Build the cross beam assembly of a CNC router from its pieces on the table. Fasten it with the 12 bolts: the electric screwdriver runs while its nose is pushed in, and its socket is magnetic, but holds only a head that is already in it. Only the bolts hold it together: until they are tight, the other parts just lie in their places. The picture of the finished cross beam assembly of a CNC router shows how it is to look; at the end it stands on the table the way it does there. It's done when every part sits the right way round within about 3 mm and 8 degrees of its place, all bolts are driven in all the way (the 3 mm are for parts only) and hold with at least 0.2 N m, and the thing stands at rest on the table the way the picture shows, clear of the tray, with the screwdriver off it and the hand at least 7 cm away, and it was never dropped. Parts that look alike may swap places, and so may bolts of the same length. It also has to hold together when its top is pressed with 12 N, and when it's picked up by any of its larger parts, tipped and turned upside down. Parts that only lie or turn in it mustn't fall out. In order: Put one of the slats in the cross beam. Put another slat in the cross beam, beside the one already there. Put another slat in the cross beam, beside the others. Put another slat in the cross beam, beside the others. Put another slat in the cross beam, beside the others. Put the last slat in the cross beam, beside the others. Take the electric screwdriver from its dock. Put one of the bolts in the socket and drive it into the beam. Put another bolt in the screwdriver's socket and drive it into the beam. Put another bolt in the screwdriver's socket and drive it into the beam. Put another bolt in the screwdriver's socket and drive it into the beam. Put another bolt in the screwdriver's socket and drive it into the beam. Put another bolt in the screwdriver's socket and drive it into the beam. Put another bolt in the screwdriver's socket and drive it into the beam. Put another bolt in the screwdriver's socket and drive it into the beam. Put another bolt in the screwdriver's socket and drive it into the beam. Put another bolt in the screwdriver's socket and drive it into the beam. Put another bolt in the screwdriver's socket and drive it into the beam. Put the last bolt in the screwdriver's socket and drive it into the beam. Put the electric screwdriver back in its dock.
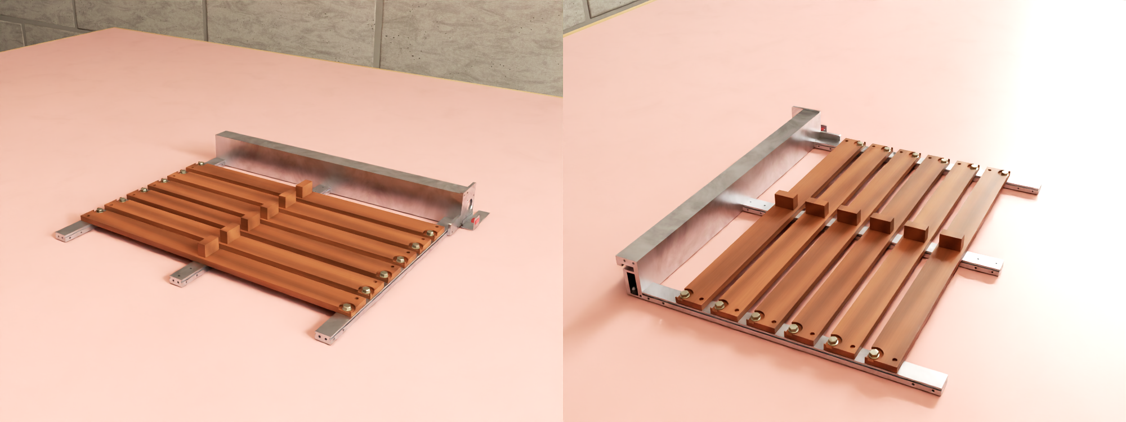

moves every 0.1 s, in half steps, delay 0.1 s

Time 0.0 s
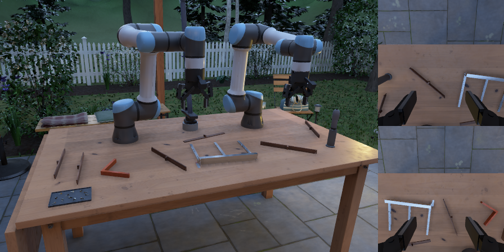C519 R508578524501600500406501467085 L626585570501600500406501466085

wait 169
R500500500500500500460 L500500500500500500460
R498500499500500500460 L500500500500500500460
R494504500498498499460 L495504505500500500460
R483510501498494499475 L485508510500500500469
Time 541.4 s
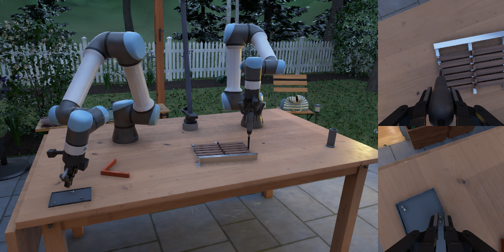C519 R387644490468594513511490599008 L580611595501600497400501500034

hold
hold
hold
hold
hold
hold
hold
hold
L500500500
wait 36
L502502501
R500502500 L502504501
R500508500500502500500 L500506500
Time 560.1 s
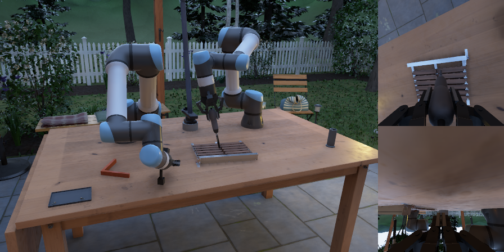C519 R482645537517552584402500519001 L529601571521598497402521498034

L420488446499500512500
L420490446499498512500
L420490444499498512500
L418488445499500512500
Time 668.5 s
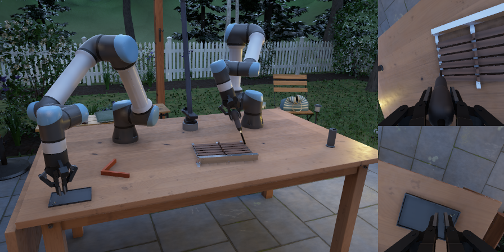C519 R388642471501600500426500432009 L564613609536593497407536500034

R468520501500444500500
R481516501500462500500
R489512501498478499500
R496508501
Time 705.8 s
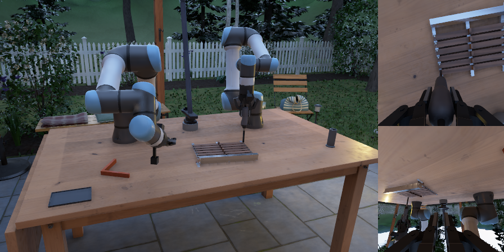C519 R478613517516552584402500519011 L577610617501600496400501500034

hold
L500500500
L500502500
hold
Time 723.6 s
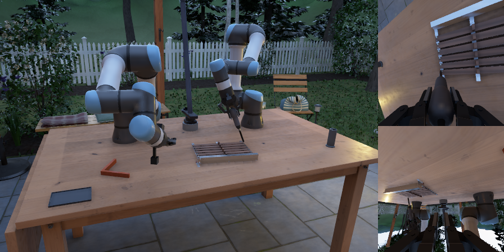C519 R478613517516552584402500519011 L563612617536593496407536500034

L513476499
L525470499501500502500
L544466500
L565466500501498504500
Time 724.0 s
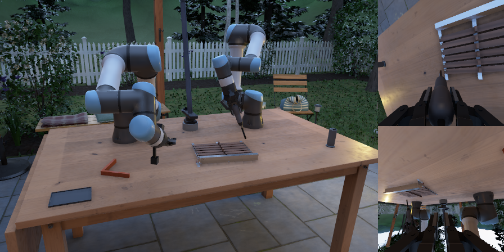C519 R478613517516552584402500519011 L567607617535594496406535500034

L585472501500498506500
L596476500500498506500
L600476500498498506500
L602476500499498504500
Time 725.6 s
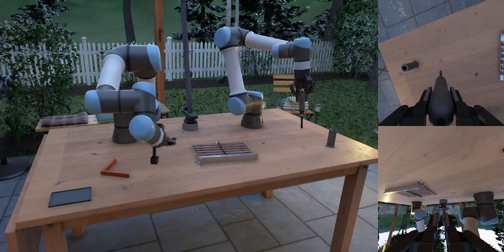C519 R478613517516552584402500519011 L653588616512599497401512495034

L607482504500498506500
L605482503500498506500
L604482501500498506500
L600482500500498506500
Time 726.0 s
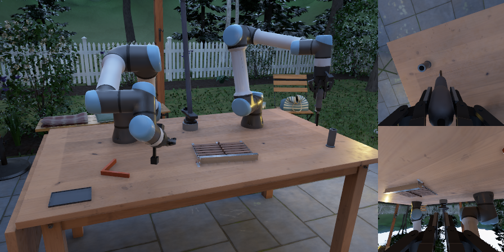C519 R478613517516552584402500519011 L676585617506600498400506493034

L592488499498498506500
L581498500498498506500
L560506501
L539510501499500502500
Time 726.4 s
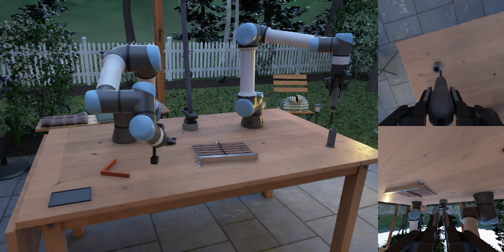C519 R478613517516552584402500519011 L695583617501600497400501492034

L520512502
L508510502
L502504501
hold
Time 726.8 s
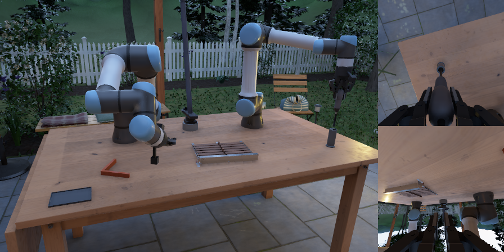C519 R479613517516552584402500519011 L699586617500600497400500492034

hold
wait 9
L500500500
L500506500
L500516500
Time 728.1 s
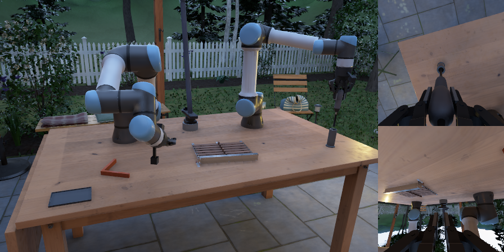C519 R478613517516552584402500519011 L699586617500600497400500492034

L500524500
L501530498
L500536500
L499540502
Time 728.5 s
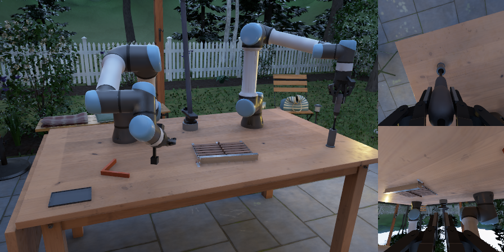C519 R478613517516552584402500519011 L699592617500600497400500492034

L499542502
L500544500
L500544500
L500542500
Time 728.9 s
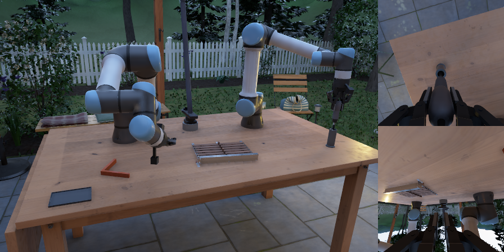C519 R478613517516552584402500519011 L699602617500600497400500492034

L500532500
L500522500
L500512500
hold
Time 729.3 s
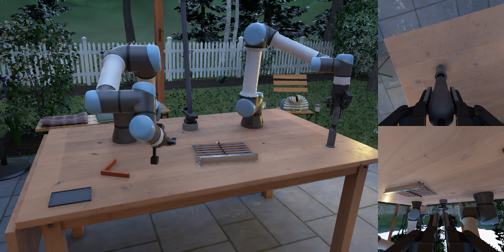C519 R478613517516552584402500519011 L699609617500600497400500492034

hold
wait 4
L500500500
L500502500
L500504500
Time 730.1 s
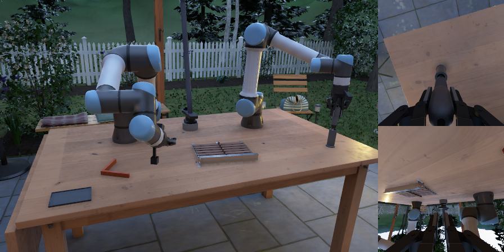C519 R478613517516552584402500519011 L699609617500600497400500492034

L500504500
L500504500
L498502499
L498502499
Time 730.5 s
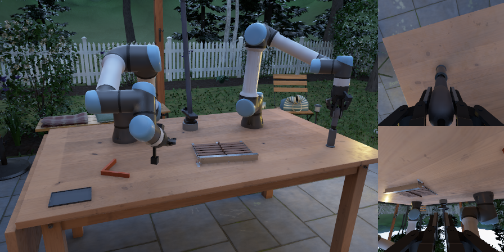C519 R478613517516552584402500519011 L699611617500600497400500492034

L500504500
L500504500
L500504500
L500504500
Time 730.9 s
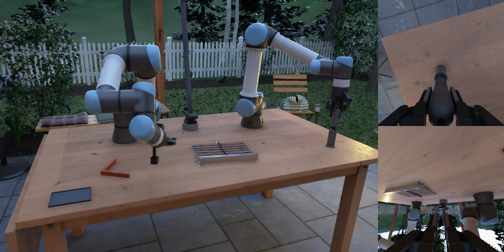C519 R478613517516552584402500519011 L699612617500600497400500492034

L500504500
L500502500
L500502500
L500504500
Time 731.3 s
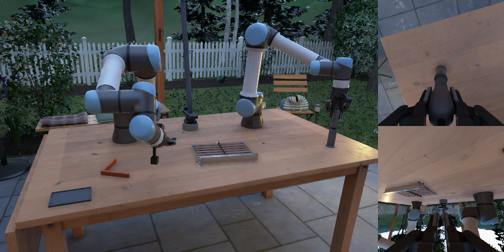C519 R478613517516552584402500519011 L699613617500600497400500492034

L500504500
L500504500
L499506502
L499508502
L499510502
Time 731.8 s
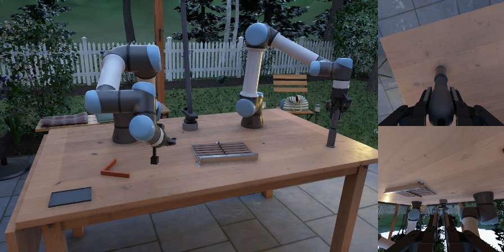C519 R478613517516552584402500519011 L699613617500600496400500492034

L500498500
hold
hold
hold
hold
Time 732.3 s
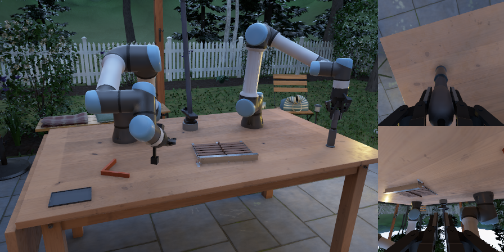C519 R479613517516552584402500519011 L699613617500600497400500492034

hold
L499500502500500500526
hold
hold
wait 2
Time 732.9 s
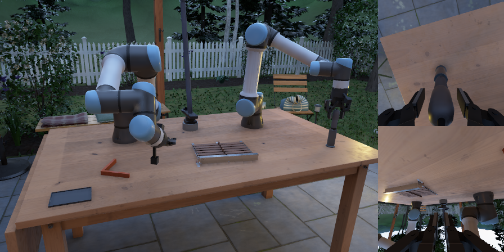C519 R478613517516552584402500519011 L699613617500600496400500492060

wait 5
L498498499
L498492499
L500484500
L501470502
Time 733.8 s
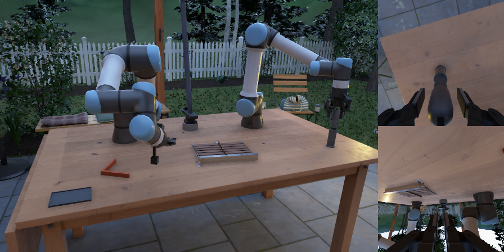C519 R479613517516552584402500519011 L698613617500600497400500492060

L501458502
L500450500
L500448500
L500450500
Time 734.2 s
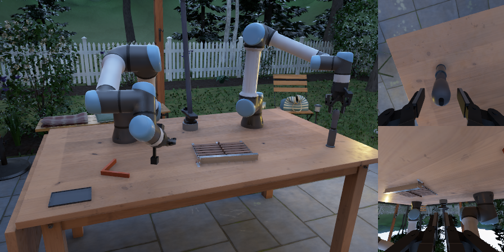C519 R478613517516552584402500519011 L699604618501600496400500492060

L501456498
L501470498
L500482500
L500492500
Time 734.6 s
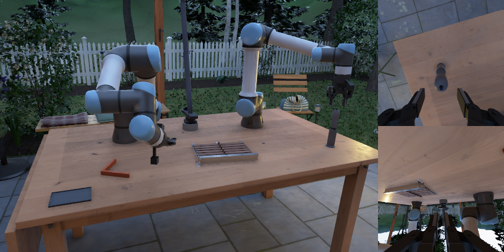C519 R478613517516552584402500519011 L699595617501600496400500492060

L500496500
hold
hold
hold
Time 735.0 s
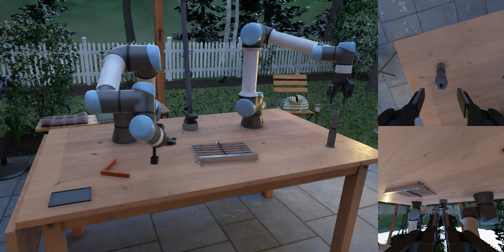C519 R478613517516552584402500519011 L699594617500600497400500492060

hold
hold
hold
hold
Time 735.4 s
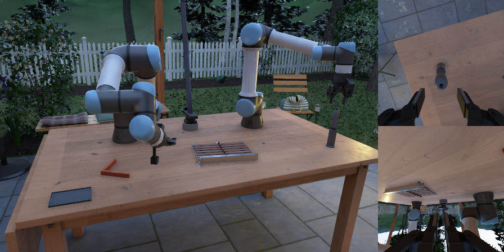C519 R478613517516552584402500519011 L699594617500600497400500492060

hold
hold
hold
hold
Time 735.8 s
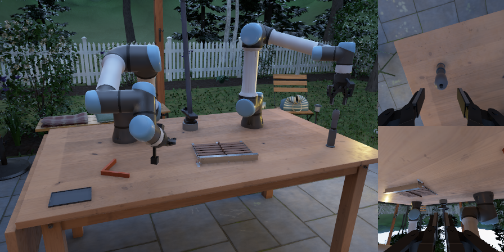C519 R478613517516552584402500519011 L699594617500600497400500492060

done
